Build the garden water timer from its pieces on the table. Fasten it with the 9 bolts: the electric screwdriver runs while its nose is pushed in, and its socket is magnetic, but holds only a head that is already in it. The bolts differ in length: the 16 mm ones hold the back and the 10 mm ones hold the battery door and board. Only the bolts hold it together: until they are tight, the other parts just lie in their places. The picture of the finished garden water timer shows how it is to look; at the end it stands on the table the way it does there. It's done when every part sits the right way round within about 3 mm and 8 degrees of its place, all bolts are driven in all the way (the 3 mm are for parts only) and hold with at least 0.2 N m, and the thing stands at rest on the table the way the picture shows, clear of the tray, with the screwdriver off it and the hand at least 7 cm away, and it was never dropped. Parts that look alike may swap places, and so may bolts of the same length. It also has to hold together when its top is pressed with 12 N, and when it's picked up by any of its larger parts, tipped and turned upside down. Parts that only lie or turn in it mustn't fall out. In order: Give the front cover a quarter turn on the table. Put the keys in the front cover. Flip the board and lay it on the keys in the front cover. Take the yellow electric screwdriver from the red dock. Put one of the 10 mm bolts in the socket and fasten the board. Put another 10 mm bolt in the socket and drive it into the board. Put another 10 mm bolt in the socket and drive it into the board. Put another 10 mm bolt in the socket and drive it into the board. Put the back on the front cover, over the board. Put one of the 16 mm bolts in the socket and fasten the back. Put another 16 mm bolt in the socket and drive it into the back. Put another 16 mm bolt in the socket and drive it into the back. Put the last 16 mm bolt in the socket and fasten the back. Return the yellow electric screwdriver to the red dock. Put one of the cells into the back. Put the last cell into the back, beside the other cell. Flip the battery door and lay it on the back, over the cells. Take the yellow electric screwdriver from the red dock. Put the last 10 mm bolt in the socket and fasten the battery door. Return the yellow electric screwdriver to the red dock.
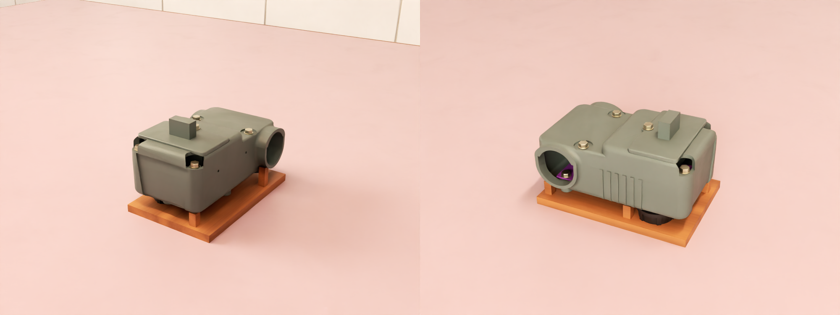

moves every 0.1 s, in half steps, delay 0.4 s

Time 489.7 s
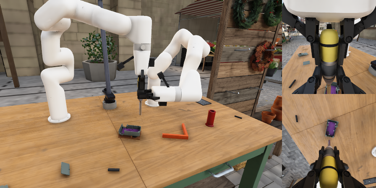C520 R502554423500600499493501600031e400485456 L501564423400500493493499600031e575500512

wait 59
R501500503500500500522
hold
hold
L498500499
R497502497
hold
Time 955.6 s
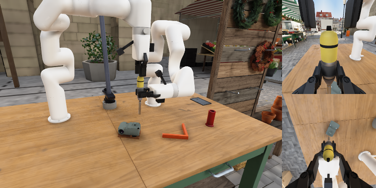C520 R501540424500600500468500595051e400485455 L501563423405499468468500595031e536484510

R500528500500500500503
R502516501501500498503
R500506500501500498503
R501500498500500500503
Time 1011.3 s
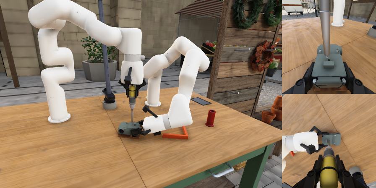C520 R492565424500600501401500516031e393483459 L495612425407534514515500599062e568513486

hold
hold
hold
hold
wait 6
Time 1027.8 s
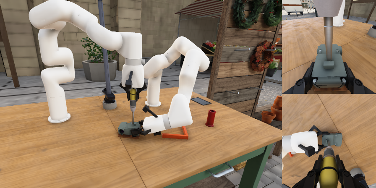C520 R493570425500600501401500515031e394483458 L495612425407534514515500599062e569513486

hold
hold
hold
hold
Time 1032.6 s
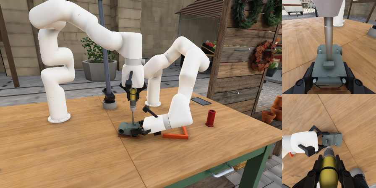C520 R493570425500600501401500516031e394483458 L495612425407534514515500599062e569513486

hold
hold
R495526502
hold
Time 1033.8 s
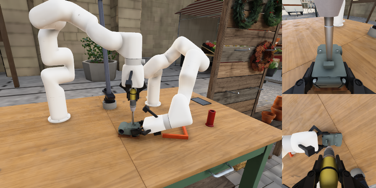C520 R493570425501600500401501515031e394483458 L495612425407534514515500599062e569513486

hold
hold
hold
hold
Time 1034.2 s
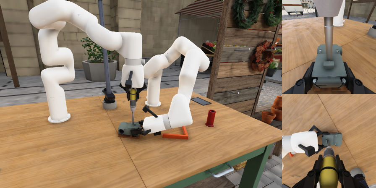C520 R493570425501600501401500516031e394483458 L495612425407534514515500599062e569513486

hold
hold
hold
hold
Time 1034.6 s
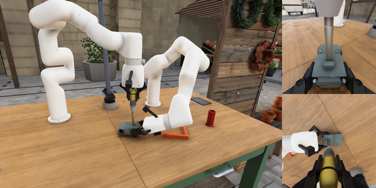C520 R493570425501600500401500515031e394483458 L495612425407534514515500599062e569513486

hold
hold
hold
hold
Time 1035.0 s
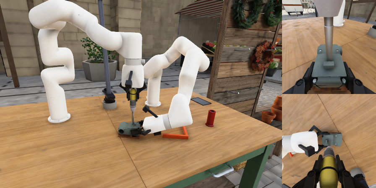C520 R493570425501600501401501516031e394483458 L495612425407534514515500599062e569513486

hold
hold
hold
hold
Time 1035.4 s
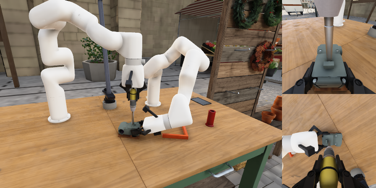C520 R493570425500600500401500515031e394483458 L495612425407534514515500599062e569513486

hold
hold
hold
hold
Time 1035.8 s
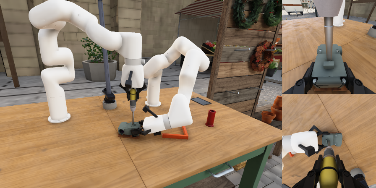C520 R493570425501600501401501516031e394483458 L495612425407534514515500599062e569513486

hold
hold
hold
hold
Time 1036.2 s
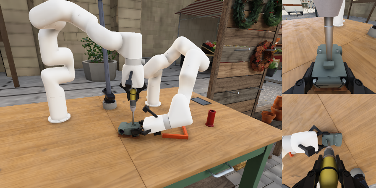C520 R493570425501600501401500516031e394483458 L495612425407534514515500599062e569513486

hold
hold
hold
hold
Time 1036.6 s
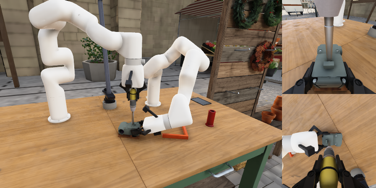C520 R493570425501600500401501515031e394483458 L495612425407534514515500599062e569513486

hold
hold
hold
hold
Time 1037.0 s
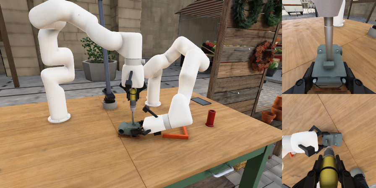C520 R493570425501600501401500515031e394483458 L495612425407534514515500599062e569513486

hold
hold
hold
hold
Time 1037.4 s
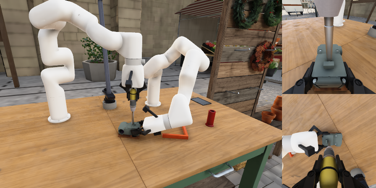C520 R493570425501600500401501515031e394483458 L495612425407534514515500599062e569513486

hold
hold
hold
hold
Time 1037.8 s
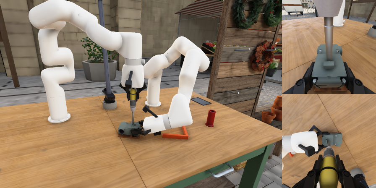C520 R493570425501600501401501516031e394483458 L495612425407534514515500599062e569513486

hold
hold
hold
hold
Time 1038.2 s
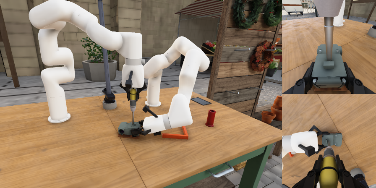C520 R493570425501600500401500515031e394483458 L495612425407534514515500599062e569513486

hold
hold
hold
hold
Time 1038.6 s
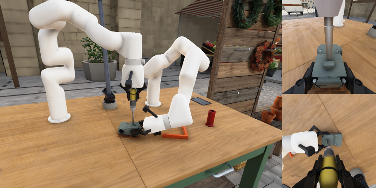C520 R493570425501600501401501516031e394483458 L495612425407534514515500599062e569513486

hold
hold
hold
hold
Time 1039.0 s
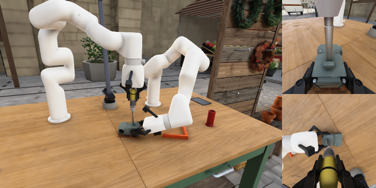C520 R493570425501600500401500515031e394483458 L495612425407534514515500599062e569513486

hold
hold
hold
hold
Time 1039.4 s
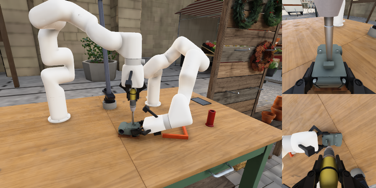C520 R493570425501600501401501515031e394483458 L495612425407534514515500599062e569513486

hold
hold
hold
hold
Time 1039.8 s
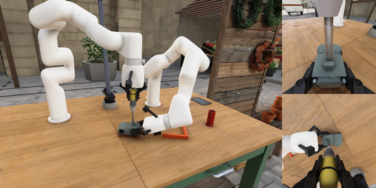C520 R493570425501600501401500516031e394483458 L495612425407534514515500599062e569513486

hold
hold
hold
hold
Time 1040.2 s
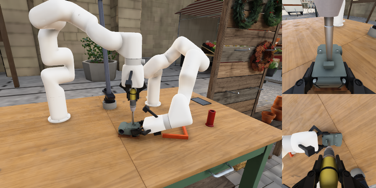C520 R493570425501600500401501515031e394483458 L495612425407534514515500599062e569513486

hold
hold
hold
hold
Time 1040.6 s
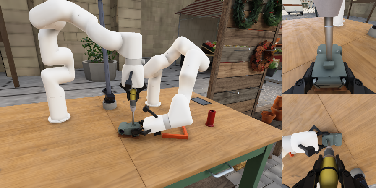C520 R493570425501600501401501516031e394483458 L495612425407534514515500599062e569513486

hold
hold
hold
hold
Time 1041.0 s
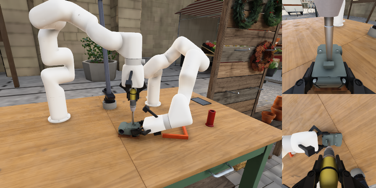C520 R493570425501600500401501515031e394483458 L495612425407534514515500599062e569513486

hold
hold
hold
hold
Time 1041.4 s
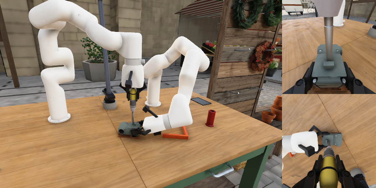C520 R493570425501600501401501516031e394483458 L495612425407534514515500599062e569513486

hold
hold
hold
hold
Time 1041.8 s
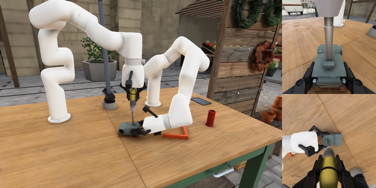C520 R493570425501600500401500515031e394483458 L495612425407534514515500599062e569513486

hold
hold
hold
hold
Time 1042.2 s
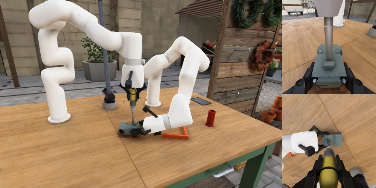C520 R493570425501600501401501516031e394483458 L495612425407534514515500599062e569513486

hold
hold
hold
hold
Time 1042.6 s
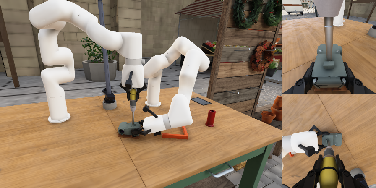C520 R493570425501600500401500516031e394483458 L495612425407534514515500599062e569513486

hold
hold
hold
hold
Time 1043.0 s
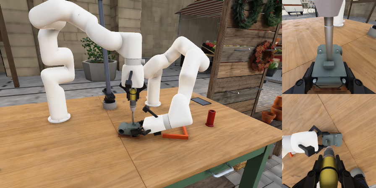C520 R493570425501600501401501516031e394483458 L495612425407534514515500599062e569513486

hold
hold
hold
hold
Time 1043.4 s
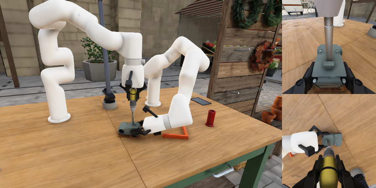C520 R493570425501600501401500516031e394483458 L495612425407534514515500599062e569513486

hold
hold
hold
hold
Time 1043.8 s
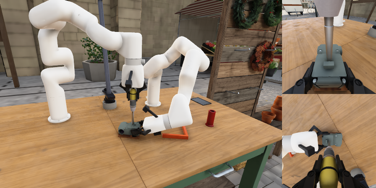C520 R493570425501600500401501515031e394483458 L495612425407534514515500599062e569513486

hold
hold
hold
hold
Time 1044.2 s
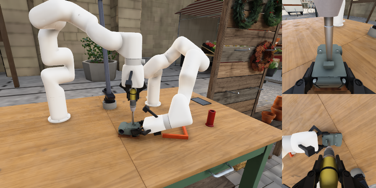C520 R493570425501600501401500516031e394483458 L495612425407534514515500599062e569513486

hold
hold
hold
hold
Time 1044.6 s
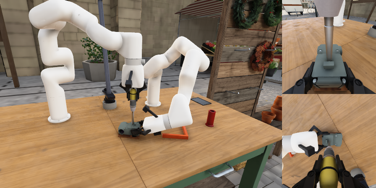C520 R493570425501600500401501515031e394483458 L495612425407534514515500599062e569513486

hold
hold
hold
hold
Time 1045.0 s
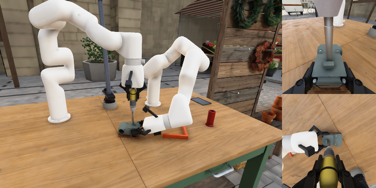C520 R493570425501600501401501516031e394483458 L495612425407534514515500599062e569513486

hold
hold
hold
hold
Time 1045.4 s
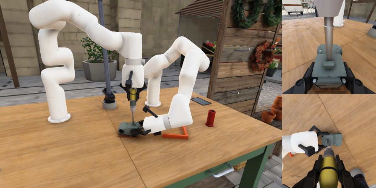C520 R493570425501600500401501515031e394483458 L495612425407534514515500599062e569513486

hold
hold
hold
hold
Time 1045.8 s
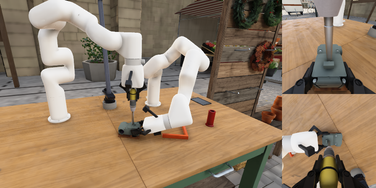C520 R493570425501600501401501516031e394483458 L495612425407534514515500599062e569513486

hold
hold
hold
hold
